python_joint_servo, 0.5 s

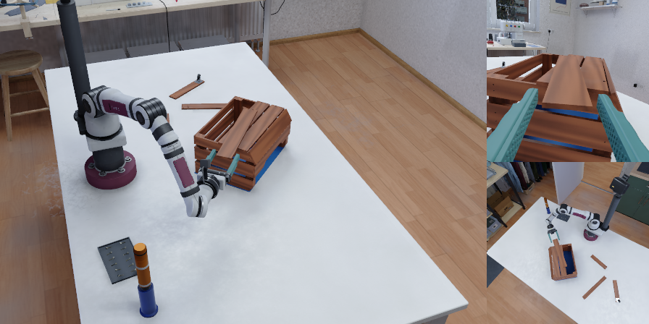R joints 67 67 80 15 135 -20, 332 -236 165, 60 80 0, 80 -60 0, 65. Camera -82 -1475 1144, 28 74 -61, 94 -35 2
arm.servo_j([1.162, 1.164, 1.388, 0.254, 2.350, -0.342])
arm.gripper.move(0.065)

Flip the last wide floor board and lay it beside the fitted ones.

arm.servo_j([1.162, 1.162, 1.389, 0.254, 2.350, -0.341])
arm.gripper.move(0.012)
